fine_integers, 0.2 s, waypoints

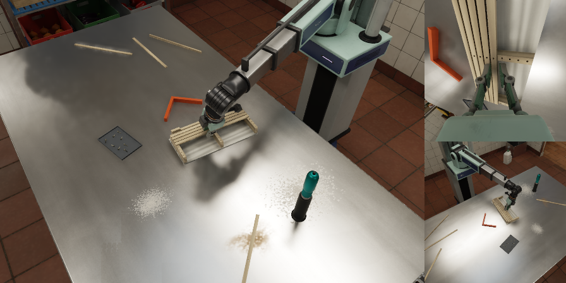R 706 96 52, -5 -36 -93, 11 92 -36, 17. Base. Camera 1203 821 987, -38 -54 -75, -82 58 0
70590,9560,5198,-1840,-30503,5743,1695,0,0,0

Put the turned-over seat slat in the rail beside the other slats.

70590,9556,5252,-1841,-30494,5712,2560,0,-3,-1
